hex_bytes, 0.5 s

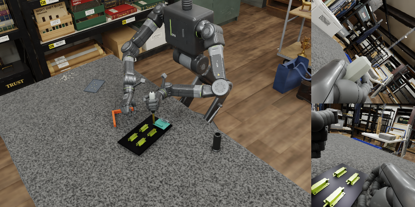R -181 1080 1279, 30 82 -48, -45 -33 -83, 1, tips 18 35 106, 18 59 108, 6 43 74, -10 40 66, -21 39 60. L -130 956 1243, -93 -8 -37, -37 11 92, 0, tips 35 -64 102, 20 -39 66, 6 -38 66, -9 -34 62, -22 -32 59. Base. Camera 1155, -3 61 79, 100 5 0

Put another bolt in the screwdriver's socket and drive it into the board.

800800800800800800FDB800800800800800800800800800800800800800800800800800800800800800FFF800800800800800800800800800800800800800800800800800800
